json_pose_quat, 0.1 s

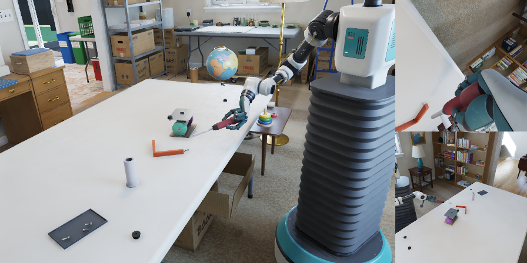R 426 -343 104, 92 -28 -27, 7 81 -58, 23, tips 15 31 123, 24 68 125, 7 70 125, -10 43 56, -22 42 51. Base. Camera 1284 648 682, -52 -74 -43, -81 59 -4
{"arm": {"position": [0.426, -0.343, 0.104], "rotation": [0.536, -0.142, 0.785, -0.275], "gripper": 0.023, "thumb": [0.015, 0.031, 0.123], "index": [0.024, 0.068, 0.125], "middle": [0.007, 0.070, 0.125], "ring": [-0.010, 0.043, 0.056], "little": [-0.022, 0.042, 0.051]}, "base": [0.000, 0.000, 0.000]}

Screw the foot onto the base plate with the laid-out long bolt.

{"arm": {"position": [0.425, -0.344, 0.095], "rotation": [0.537, -0.142, 0.785, -0.275], "gripper": 0.008, "thumb": [0.016, 0.047, 0.118], "index": [0.022, 0.059, 0.123], "middle": [0.006, 0.060, 0.121], "little": [-0.021, 0.041, 0.051]}}
